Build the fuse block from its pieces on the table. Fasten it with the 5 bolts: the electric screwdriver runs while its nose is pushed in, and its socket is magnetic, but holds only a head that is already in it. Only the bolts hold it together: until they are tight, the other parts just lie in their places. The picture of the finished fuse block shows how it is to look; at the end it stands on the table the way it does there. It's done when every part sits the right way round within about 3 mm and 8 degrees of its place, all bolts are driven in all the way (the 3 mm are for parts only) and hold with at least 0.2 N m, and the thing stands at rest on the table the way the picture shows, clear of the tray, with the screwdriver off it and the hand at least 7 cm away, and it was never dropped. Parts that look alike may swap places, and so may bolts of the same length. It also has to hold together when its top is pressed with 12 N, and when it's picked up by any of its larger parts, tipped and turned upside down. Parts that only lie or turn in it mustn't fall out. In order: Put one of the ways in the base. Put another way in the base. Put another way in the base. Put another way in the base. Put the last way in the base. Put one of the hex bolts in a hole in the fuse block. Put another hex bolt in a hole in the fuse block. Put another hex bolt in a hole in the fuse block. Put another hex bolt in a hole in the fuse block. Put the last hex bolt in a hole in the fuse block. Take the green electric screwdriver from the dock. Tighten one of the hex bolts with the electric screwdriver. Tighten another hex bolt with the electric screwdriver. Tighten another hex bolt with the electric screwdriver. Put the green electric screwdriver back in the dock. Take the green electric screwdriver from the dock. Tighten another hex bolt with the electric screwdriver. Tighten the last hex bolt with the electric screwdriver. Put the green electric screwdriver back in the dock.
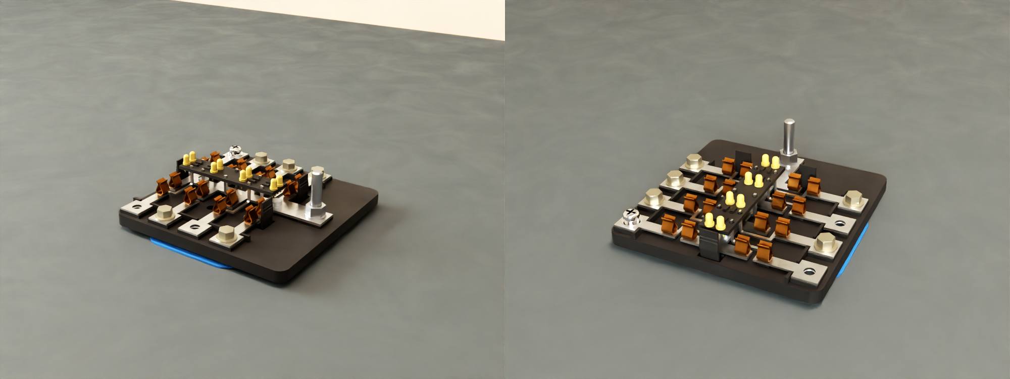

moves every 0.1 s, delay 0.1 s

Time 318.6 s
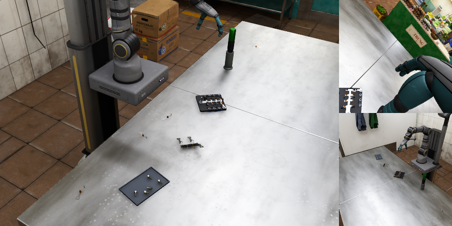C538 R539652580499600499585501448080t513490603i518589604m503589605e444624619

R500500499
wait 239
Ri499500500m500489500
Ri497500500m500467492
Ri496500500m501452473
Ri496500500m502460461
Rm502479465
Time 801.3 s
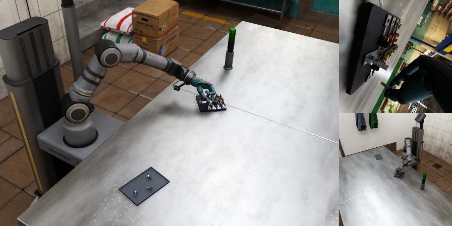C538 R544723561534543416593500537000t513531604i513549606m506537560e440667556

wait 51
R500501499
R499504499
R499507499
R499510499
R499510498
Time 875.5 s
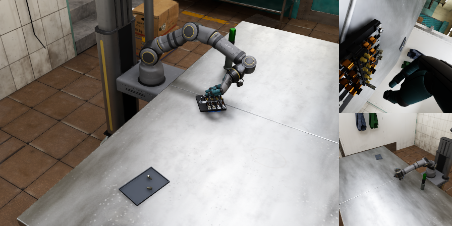C538 R540721569411543513486500401003t513528605i513550606m506537562e526682639

B500470500
B500463500
B500457500
B500450500
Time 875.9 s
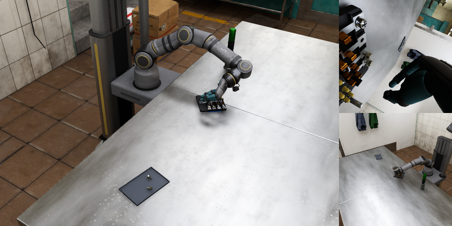C538 R533721557411543513486500401003t513528605i513550606m506537562e518682627

B500445500
B500440500
B500436499
B500432499
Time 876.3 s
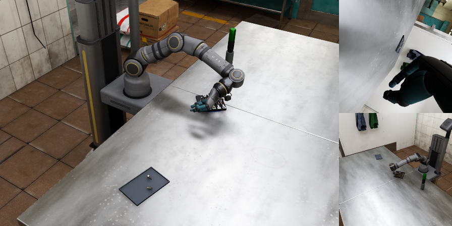C538 R521721537411543513485500401003t513528605i513550606m506537562e506682607

B500429500
B500425500
B500423500
B500421500
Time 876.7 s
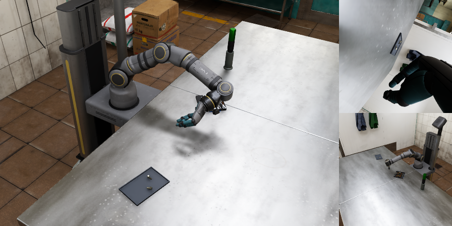C538 R508721515411543513485500401003t513528605i513550606m506537562e495682588

B500421500
B499420499
B499420499
B500421500
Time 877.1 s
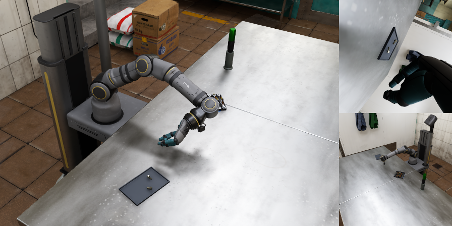C538 R491721487411543513485500401003t513528605i513550606m506537562e479682561

B500423500
B500425500
B500428500
B500431500
